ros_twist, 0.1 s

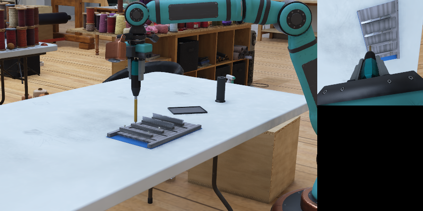R 690 470 203, -1 -1 -100, -100 4 1, 33. Base. Camera -409 1958 572, 54 -80 -25, -83 -56 2

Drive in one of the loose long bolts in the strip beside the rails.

twist: {linear: {x: -0.003, y: 0.003, z: -0.006}, angular: {x: 0.00, y: 0.00, z: 0.00}}
gripper: {position: 0.023}
cmd_vel: {linear: {x: 0.000, y: 0.000}, angular: {z: 0.00}}
